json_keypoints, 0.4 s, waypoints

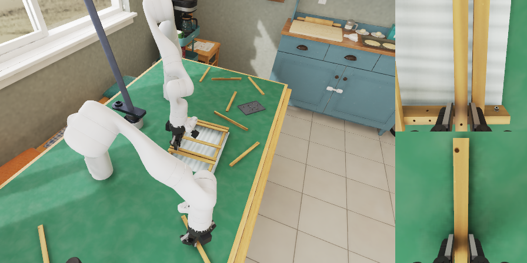R 569 -440 27, 0 0 -100, 61 79 0, 15. L 311 -90 71, -3 -1 -100, 7 -100 1, 19. Camera 678 -801 889, -26 69 -67, 92 40 5
{"right": {"points": [569.1, -439.9, 146.7, 558.3, -453.7, 26.7, 579.7, -425.9, 26.7]}, "left": {"points": [315.3, -89.1, 191.1, 312.6, -109.8, 71.3, 309.7, -70.5, 71.1]}}

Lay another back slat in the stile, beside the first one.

{"right": {"points": [554.5, -431.6, 252.1, 541.1, -410.9, 133.6, 567.9, -395.2, 137.4]}, "left": {"points": [314.8, -83.6, 219.6, 312.4, -106.8, 100.2, 309.5, -67.5, 99.1]}}
